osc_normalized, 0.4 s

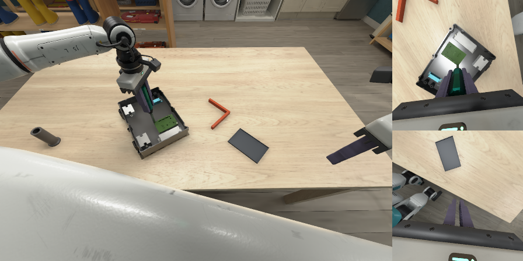R 369 -300 218, 0 1 -100, 57 -82 -1, 11. L 476 296 138, -1 -1 -100, -100 -2 1, 29. Base. Camera 137 17 574, 53 13 -84, 24 -97 0

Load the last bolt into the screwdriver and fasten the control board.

[0.000, 0.000, 0.000, 0.000, 0.000, 0.000, 0.83, 0.000, -0.001, -0.008, 0.000, 0.000, 0.000, 1.00, 0.000, 0.000, 0.000]
